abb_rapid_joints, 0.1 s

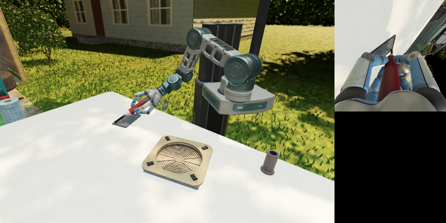R joints 23 128 61 103 -56 -9 -54, -30 -515 71, 14 -86 -49, -12 -50 85, 26, tips 0 -20 156, 24 0 156, 0 25 156, -23 0 157. Torso joints 584. Base. Camera 879 -498 523, -87 15 -47, 18 98 0
MoveAbsJ [23.5,127.5,60.9,102.7,-56.2,-8.6,-54.0], vmax, fine, tool0;
g_MoveTo 26.4;
Set_thumb [0.0,-20.3,156.4];
Set_index [23.6,0.0,156.0];
Set_middle [0.0,25.1,155.8];
Set_ring [-22.7,0.0,156.9];
Set_torso [584.0];
Set_base [0.0,0.0,0.0];

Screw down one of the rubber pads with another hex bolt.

MoveAbsJ [30.7,121.9,58.5,108.6,-56.5,-8.7,-30.1], vmax, fine, tool0;
g_MoveTo 11.6;
Set_thumb [1.0,0.8,144.4];
Set_index [-13.4,-2.0,131.0];
Set_middle [4.0,-10.5,133.1];
Set_ring [17.2,-2.0,127.0];
Set_base [0.0,-0.1,0.0];
